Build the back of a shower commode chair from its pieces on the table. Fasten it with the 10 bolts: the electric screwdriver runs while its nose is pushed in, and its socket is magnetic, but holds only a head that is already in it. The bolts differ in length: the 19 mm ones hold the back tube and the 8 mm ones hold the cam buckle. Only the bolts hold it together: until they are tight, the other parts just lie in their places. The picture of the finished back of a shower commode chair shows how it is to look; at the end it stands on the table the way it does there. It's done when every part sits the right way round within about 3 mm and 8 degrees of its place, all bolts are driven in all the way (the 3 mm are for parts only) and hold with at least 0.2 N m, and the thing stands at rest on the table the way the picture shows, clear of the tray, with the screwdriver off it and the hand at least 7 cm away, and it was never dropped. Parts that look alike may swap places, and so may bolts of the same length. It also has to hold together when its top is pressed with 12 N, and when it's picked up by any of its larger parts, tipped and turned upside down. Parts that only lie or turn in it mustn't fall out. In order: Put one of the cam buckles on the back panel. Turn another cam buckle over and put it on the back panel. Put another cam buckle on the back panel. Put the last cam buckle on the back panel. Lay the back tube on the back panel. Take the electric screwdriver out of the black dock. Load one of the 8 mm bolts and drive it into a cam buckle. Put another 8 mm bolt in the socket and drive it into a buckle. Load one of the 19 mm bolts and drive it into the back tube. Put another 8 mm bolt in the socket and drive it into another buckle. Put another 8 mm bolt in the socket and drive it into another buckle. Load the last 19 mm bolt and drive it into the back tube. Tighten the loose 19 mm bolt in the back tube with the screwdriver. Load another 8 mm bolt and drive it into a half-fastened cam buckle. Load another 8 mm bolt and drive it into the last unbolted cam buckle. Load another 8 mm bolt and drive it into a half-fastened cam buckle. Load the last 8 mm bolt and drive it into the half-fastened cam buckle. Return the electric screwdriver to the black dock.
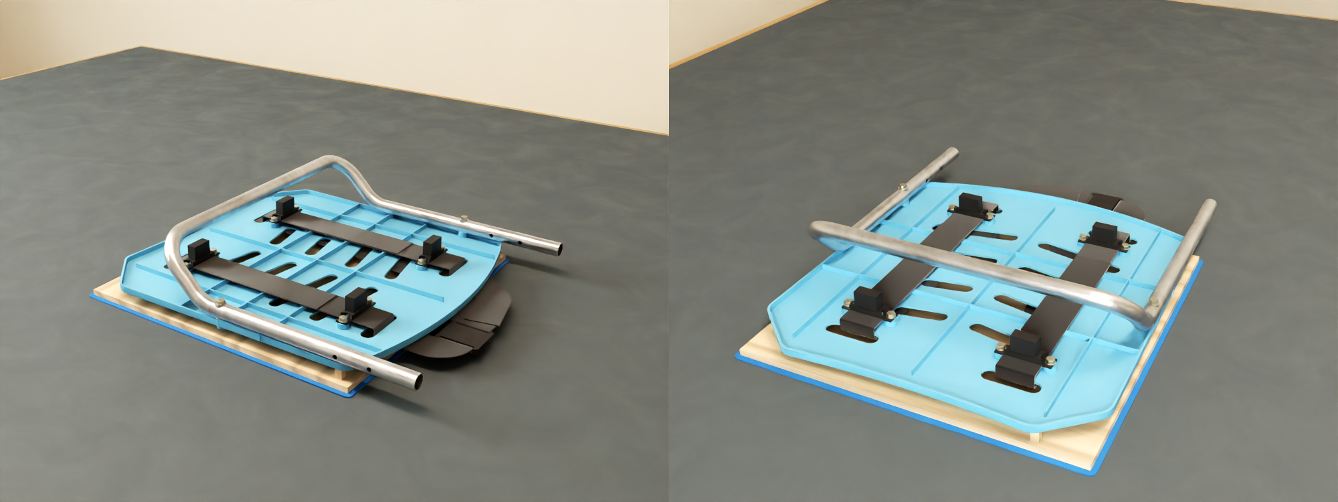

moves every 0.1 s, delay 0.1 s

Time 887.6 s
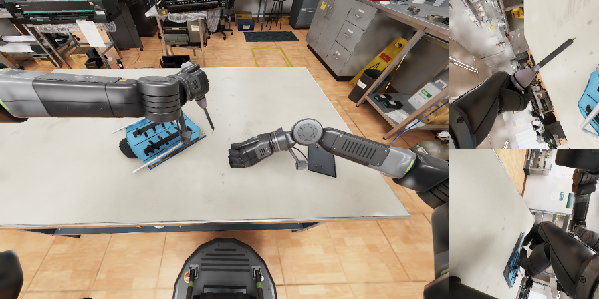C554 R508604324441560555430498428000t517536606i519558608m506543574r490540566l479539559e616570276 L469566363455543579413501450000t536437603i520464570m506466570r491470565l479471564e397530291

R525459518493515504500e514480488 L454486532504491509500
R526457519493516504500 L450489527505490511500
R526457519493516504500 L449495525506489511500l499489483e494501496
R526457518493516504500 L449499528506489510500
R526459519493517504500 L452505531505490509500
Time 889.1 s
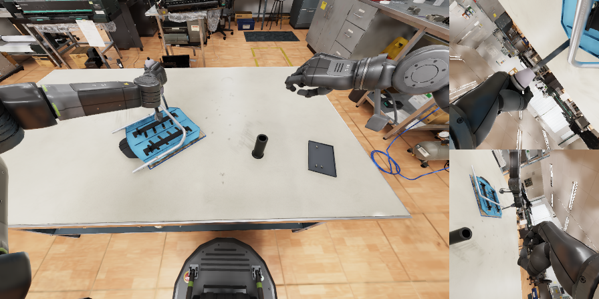C554 R552563348486578561410464525000t517536606i519558608m506543574r490540566l479539559e631546256 L421579399423511563437487424000t536437603i520464570m506466570r491469565l479471564e397542294

L500504499
Lm500488489
Ll499488484
hold
hold
hold
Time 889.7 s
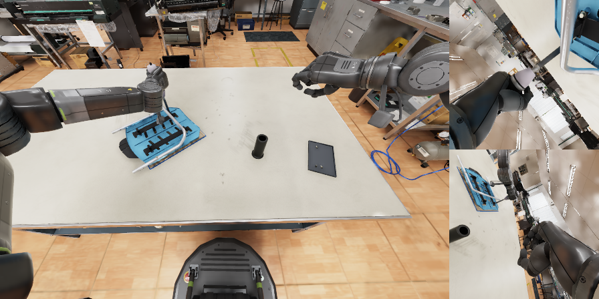C554 R554563348488580559412464532000t517536606i519558608m506543574r490540566l479539559e631546255 L421581399423511563436486424000t536437603i520464570m505466570r491469565l479471564e397543295

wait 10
Li501490484
L499500500
L499502500
hold
L500501499
L500499500
L499499500
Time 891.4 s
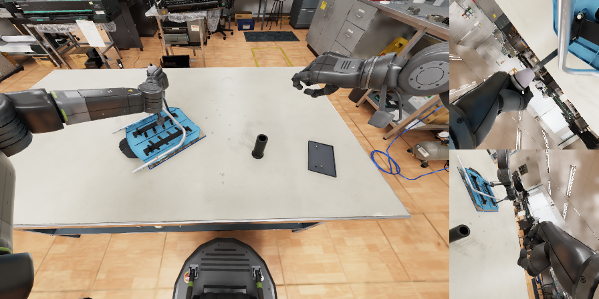C554 R554563348488580559412464532000t517536606i519558608m506543574r490540566l479539559e631546255 L421582399423511563437486424000t536437603i520464570m505466570r491469565l479471564e398543295

hold
L498499498
L498499497
L500499496
L502499497m500488488
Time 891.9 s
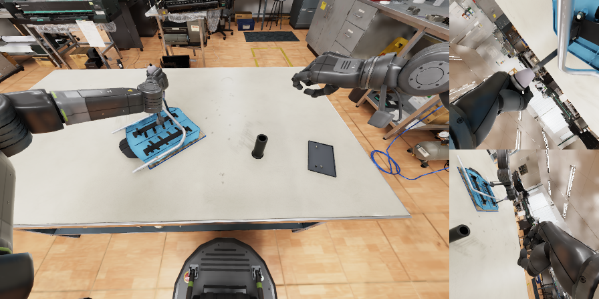C554 R554563348488580559412464532000t517536606i519558608m506543574r490540566l479539559e631546255 L421582399423511563436487424000t536437603i520464570m505466570r491469565l479471564e397543295

L502499499
L501499501
L500499502
L499499501i502490485
L498498499
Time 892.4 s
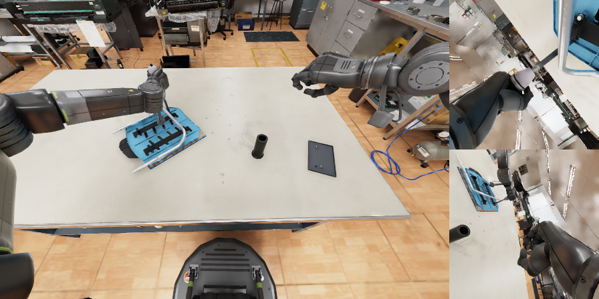C554 R554563348488580559412464532000t517536606i519558608m506543574r490540566l479539559e631546256 L421583399423511563436486424000t536437603i520464570m506466570r491469565l478471564e398544295

L498497498
R500498499 L498497497
L500498497
Li501490485
hold
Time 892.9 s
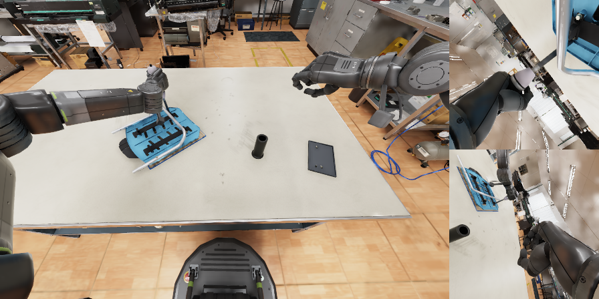C554 R554562349488580559412464532000t517536606i519558608m506543574r490540566l479539559e631546255 L421583399423511563436487424000t536437603i520464570m506466570r491469565l479471564e397544295

R499499499500501500500 L500498500
hold
hold
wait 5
Ll499489483
hold
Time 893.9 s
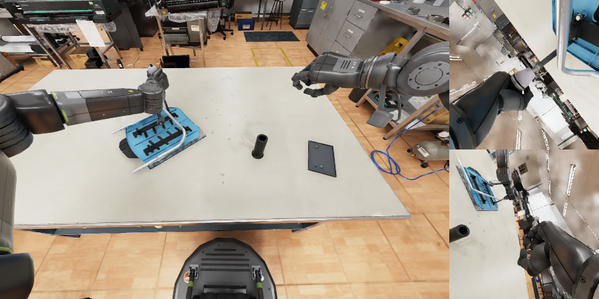C554 R554562349489580559413464533000t517536606i519558608m506543574r490540566l479539559e631546255 L421583399423511563436486424000t536437603i520464570m506466570r491469565l479471564e397544295

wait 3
Lm500488489
hold
Lr499488487l500488483
hold
hold
L500499498
L500500498
L500501498
hold
L499500499r498487488
L499499500
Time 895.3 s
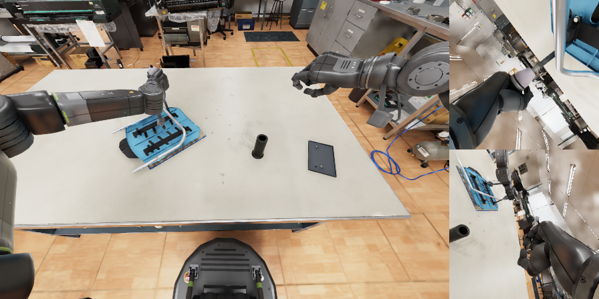C554 R554563349489580559413464533000t517536606i519558608m506543574r490540566l479539559e631546255 L421583399423511563436486424000t536437603i520464570m506466570r491470565l479471564e397544295

L499499499m499488489
hold
L500499498
L501499499
hold
L500499500r499487488l499489484
L499499500
R500499499
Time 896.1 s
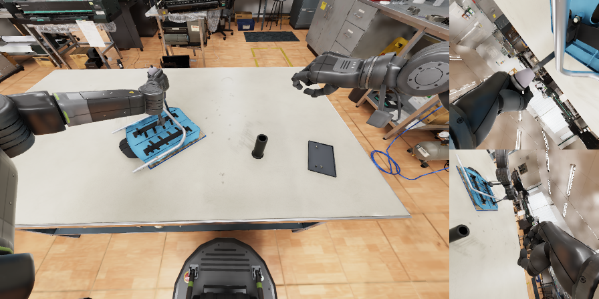C554 R554563349489580559413464533000t517536606i519558608m506543574r490540566l479539559e631546256 L421584399423511563436486424000t536437603i520464570m505466570r491469565l479471564e398544295

L499499499
hold
hold
L500499499
Lm500488488
hold
hold
hold
hold
hold
Lm500488489
hold
Lr498487488
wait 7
L500500498
hold
L499501498
L499502499
L499504499l500488484
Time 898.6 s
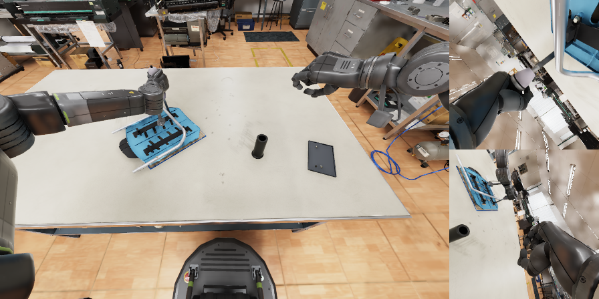C554 R554563349489580559413464533000t517536606i519558608m506543574r490540566l479539559e631546256 L421584399423511563436487424000t536437603i520464570m506466570r491469565l478471564e397545295

L500504499
L500504498
hold
hold
L500503499
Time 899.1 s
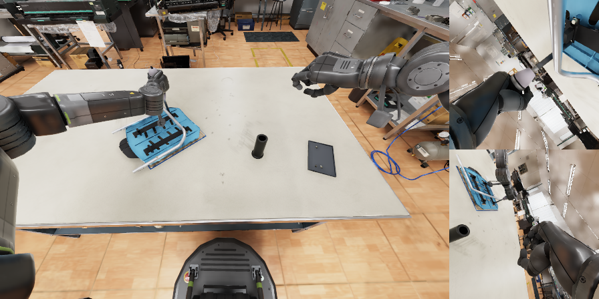C554 R554563349489580559413464533000t517536606i519558608m506543574r490540566l479539559e631546256 L421584399423511563436487424000t536437603i520464570m506466570r491469565l479471564e397545295

hold
L499503499r499487489
Ll499489484e502499501
hold
hold
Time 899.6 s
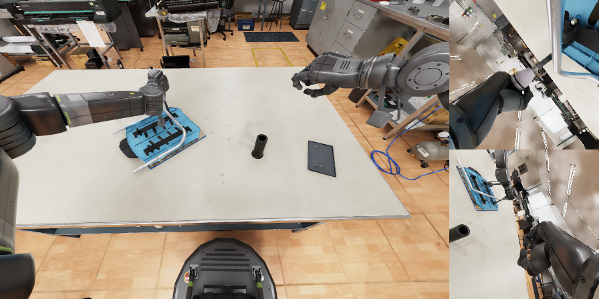C554 R554563349489580559413464533000t517536606i519558608m506543574r490540566l479539559e631546256 L421585399423512563436487424000t536437603i520464570m506466570r491469566l479471564e398545296

hold
R504499499499504501500 L500503499
R511498500496510502500
R522498500492518504500 L500503498r498487488
R530498501489524506500
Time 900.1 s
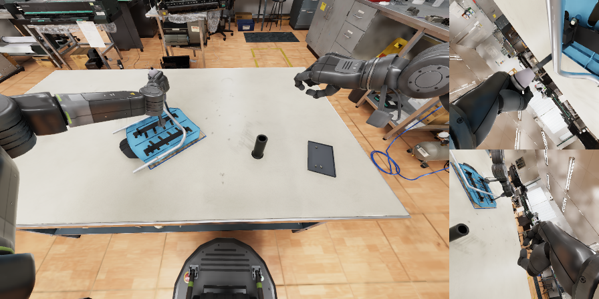C554 R557563349492582557416463541000t517536606i519558608m506543574r490540566l479539559e631546255 L421585400423512563436487424000t536437603i520464570m506466570r491469566l478471564e398545296

R535499499487529507500
R536499497486531507500
R535502494486531507500e503495491 L500503499
R534508491486531507500
R531518486487529507500
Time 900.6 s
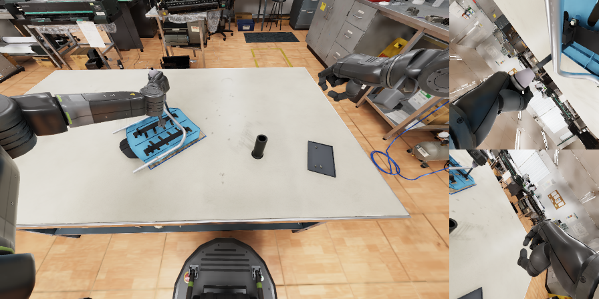C554 R576565347506593537454470583000t517536606i519558608m506543574r490540566l479539559e633544249 L421585400423512563436487424000t536437603i520464570m505466570r491469566l478471564e398545296

R527528482488527506500 L499503498
R522537479489524506500
R518544477490521505500
R514548476492519504500 L500503499
R513550475492518504500 Lm500488488r499487488
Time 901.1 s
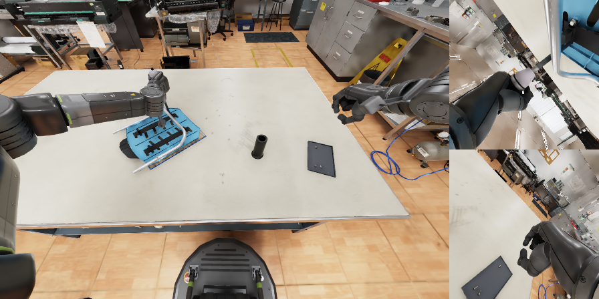C554 R586583336507598517491483598000t517536606i519558608m506543574r490540566l479539559e635548242 L421586399422511562437487424000t536437603i520464570m505466570r491469565l478471564e398545296

R512550475492517504500 Li502490486
R513550475492517504500 L499503499
R513550475492516503500
R513551475492517504500
R511547478493515504500 L499502499
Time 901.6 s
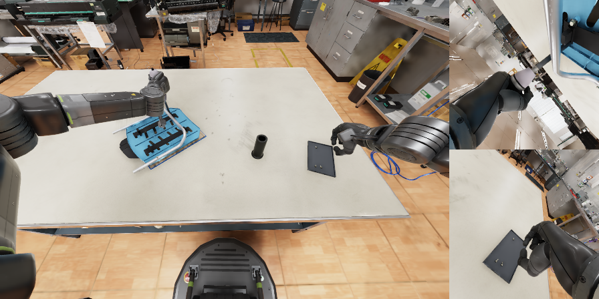C554 R592605326504600505517495598000t517536606i519558608m506543574r490540566l479539559e636551237 L421586400423512563436487424000t536437603i520464570m506466570r491469565l478471564e398545296

R509541481495513503500 L499500498
R506530487496508501500 L499499498
R503519492498504500500 L499498498
R500509497
R499503498 Li501490485
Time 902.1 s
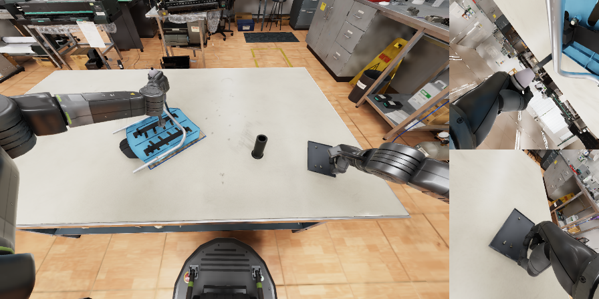C554 R595621319500600498532502595000t517536606i519558608m506543574r490540566l479539559e636553235 L421585399423511563436487424000t536437603i520464570m506466570r491469565l478471564e398545295

R499499499500500500500
hold
hold
hold
hold
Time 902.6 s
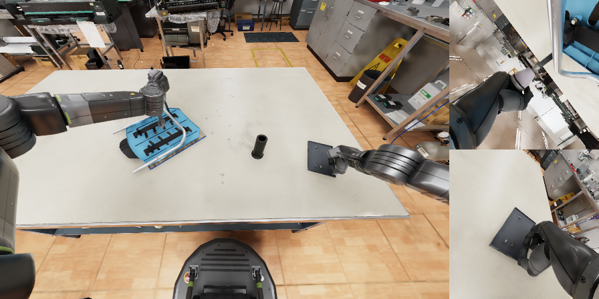C554 R595621318500600498532502595000t517536606i519558608m506543574r490540566l479539559e636553235 L421585399423511563436487424000t536437603i520464570m506466570r491469565l478471564e398545296

hold
hold
hold
hold
hold
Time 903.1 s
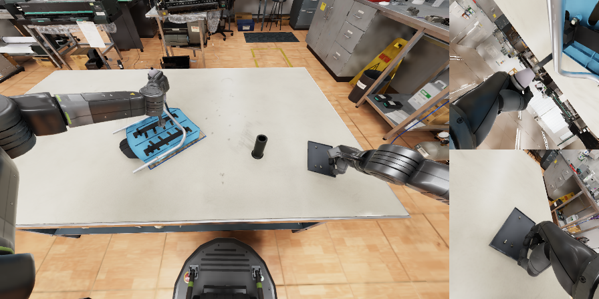C554 R595621318500600498532502595000t517536606i519558608m506543574r490540566l479539559e636553235 L421585399423511563436487424000t536437603i520464570m506466570r491469565l478471564e398545295

hold
Lm499488489
hold
hold
Ll500488483
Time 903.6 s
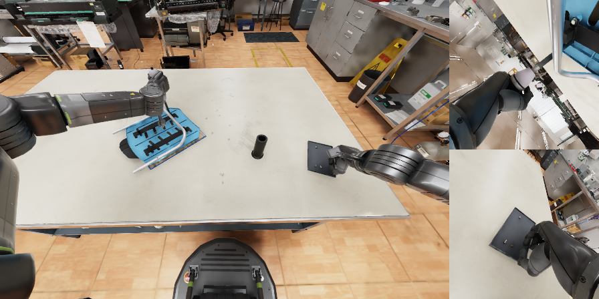C554 R595621318500600498532502595000t517536606i519558608m506543574r490540566l479539559e636553235 L421585399423511563436487424000t536437603i520464570m505466570r491469565l478471564e398545296

L499500499
hold
hold
Lm500488488
Lr498488487
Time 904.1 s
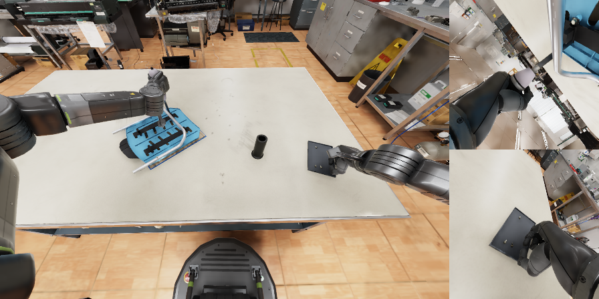C554 R595621318500600498532502595000t517536606i519558608m506543574r490540566l479539559e636553235 L421585399423511563436487424000t536437603i520464570m505466570r491469565l479471564e398545296

hold
hold
hold
hold
hold
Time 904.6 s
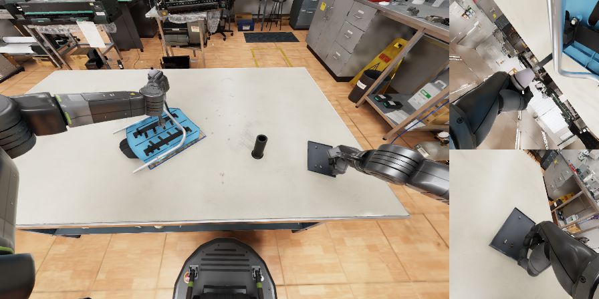C554 R595621318500600498532502595000t517536606i519558608m506543574r490540566l479539559e636553235 L421585399423511563436487424000t536437603i520464570m505466570r491470565l479471564e398545296

hold
Lm500488489l499489484
Lr499487488
hold
hold
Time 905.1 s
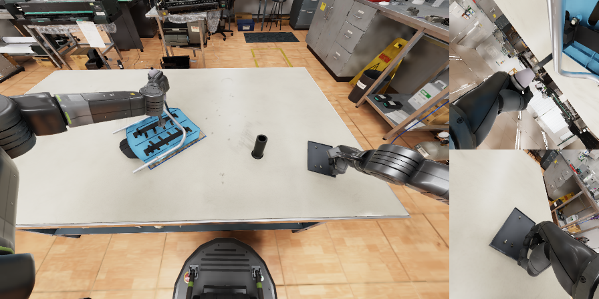C554 R595621318500600498532502595000t517536606i519558608m506543574r490540566l479539559e636553235 L421585399423511563436487424000t536437603i520464570m505466570r491469565l478471564e398545296

hold
hold
hold
hold
Li501490484
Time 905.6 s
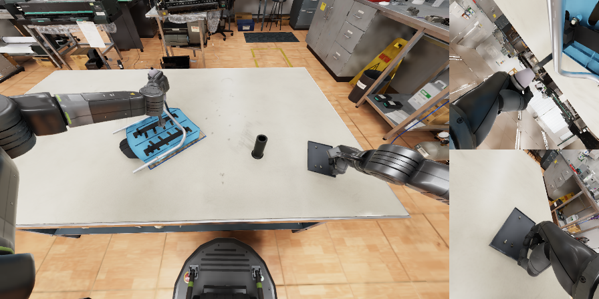C554 R595621318500600498532502595000t517536606i519558608m506543574r490540566l479539559e636553235 L421585399423511563436487424000t536437603i520464570m505466570r491469565l478471564e398545296

hold
hold
hold
hold
hold
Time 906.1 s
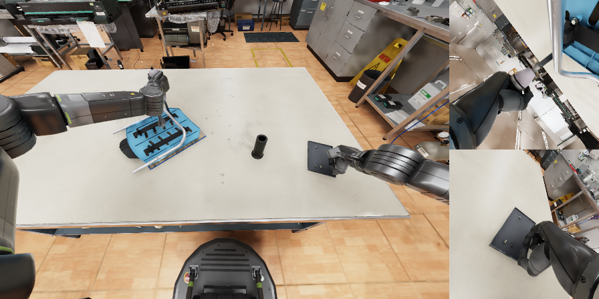C554 R595621318500600498532502595000t517536606i519558608m506543574r490540566l479539559e636553235 L421585399423511563436487424000t536437603i520464570m505466570r491469565l478471564e398545296

hold
hold
hold
hold
hold
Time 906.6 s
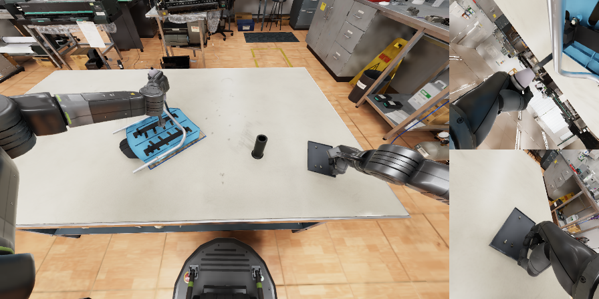C554 R595621318500600498532502595000t517536606i519558608m506543574r490540566l479539559e636553235 L421585399423511563436487424000t536437603i520464570m505466570r491469565l478471564e398545296

Lm500489488
hold
hold
hold
hold
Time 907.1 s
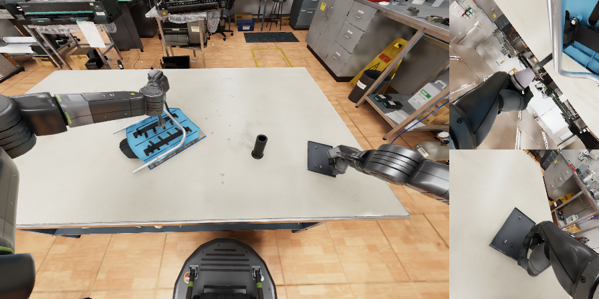C554 R595621318500600498532502595000t517536606i519558608m506543574r490540566l479539559e636553235 L421585399423511563436487424000t536437603i520464570m506466570r491469565l478471564e398545296

hold
hold
hold
Lr498487488
hold
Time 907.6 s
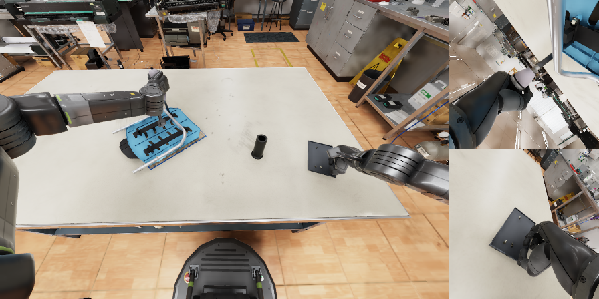C554 R595621318500600498532502595000t517536606i519558608m506543574r490540566l479539559e636553235 L421585399423511563436487424000t536437603i520464570m506466570r491469565l478471564e398545296

Lm500488489
hold
hold
hold
R497500500i500499500
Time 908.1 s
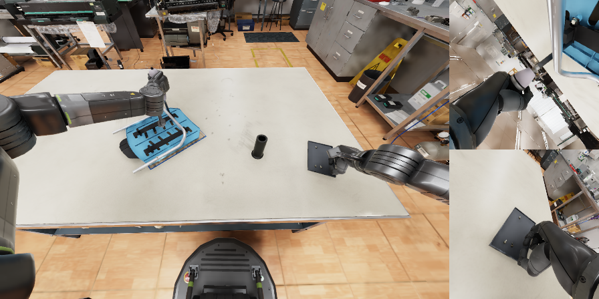C554 R595621318500600498532502595000t517536606i519558608m506543574r490540566l479539559e636553235 L421585399423511563436487424000t536437603i520464570m506466570r491469565l478471564e398545296

R490503503t500502498i500496498r500500499
R483505507t501507496i501492496m500500497r500500497l500500498e497500521 Li502490485
R479506509t502514492i503487492
R482505508t503519488i504484488m500500497r500500497l500500497
R489506504i503485490m500500497r500500497 Ll500488483
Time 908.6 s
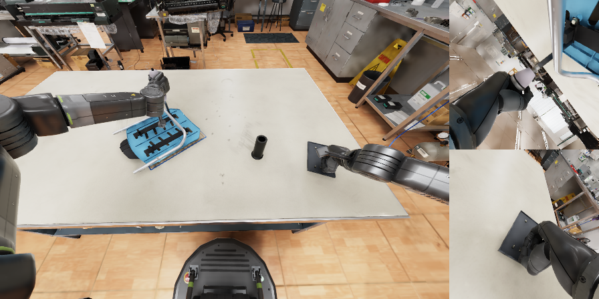C554 R588624322500600497532502595000t518541604i519552605m507543571r490540563l479539557e635554244 L421586400423511563436487424000t536437603i520464570m506466570r491469565l478471564e398545296

R496505501t502517489m500500497r500500497l501501498
R499504499t503518489i504484490m500500497r500500497l501501498
R499504499t503519488m500500497r500500497l500501498
Rt503519487i504483488m500500497l500500498
R501500499t503520486i504482487m500500497r500501498l500500498
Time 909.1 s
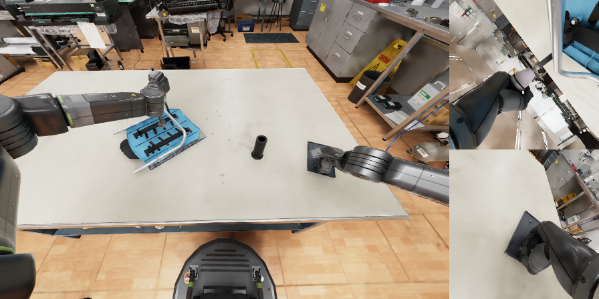C554 R587627322500600497532502595000t518542605i519552606m507543566r491540559l479540554e634555246 L421585400423511563436487424000t536437603i520464570m506466570r491469565l479471564e398545296

R504498497m500501498r500501498l500501498
R507498496m500501498
R508499496r499501499l500501499
R508499496i504481486m500501499l500501499 Lr499487488
R508499496r499501499 Li501490484
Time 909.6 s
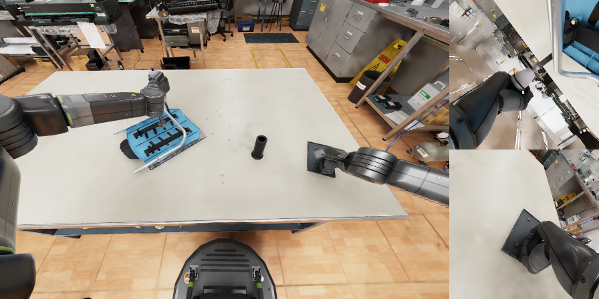C554 R591627321500600498532502595000t518542606i519552607m507545563r490541557l478542551e635555242 L421585400423511563436487424000t536437603i520464570m506466570r491469565l479471564e398545296

R508499496r500502499
R509499496 Ll499489484
R507498497t503519486i504483487r500501500
R503493498t502512492i502490493m500499504r500498502l501498502
R499490499t500500498i500501499m500500507r500498506l501497504
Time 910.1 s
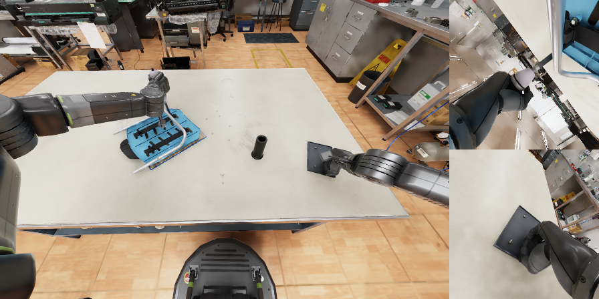C554 R594626320500600497532502595000t518542606i519551607m507545564r490542557l478542551e636554239 L421585400423511563436487424000t536437603i520464570m506466570r491469565l478471564e398545296

Rt500494500i499507501m500499509l501498507
Rr500499504l500499506
R499499500m500499504r500500502
Rr500500502l500500502
Rm499500502r500500502
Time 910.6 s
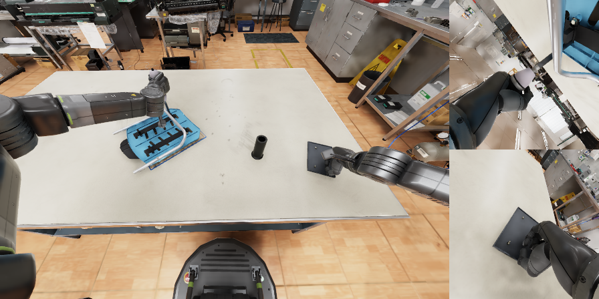C554 R594624320500600498532502595000t518536606i518558608m507543573r490541563l479539559e636554239 L421585400423511563436487424000t536437603i520464570m506466570r491469565l478471564e398545296

Rr500500502
Rr500500502 Lm499488488
hold
hold
hold
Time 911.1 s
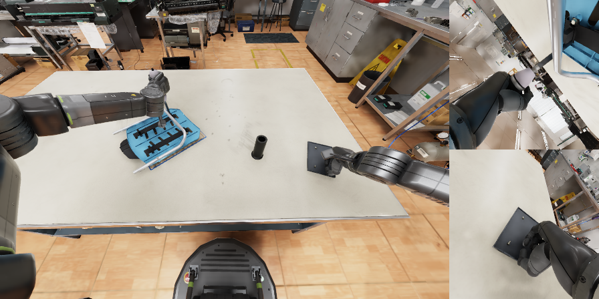C554 R594624320500600498532502595000t518536606i518558608m506544574r490540566l479539560e636554239 L421585400423511563436487424000t536437603i520464570m505466570r491469565l478471564e398545296

hold
hold
hold
hold
Lm500488489
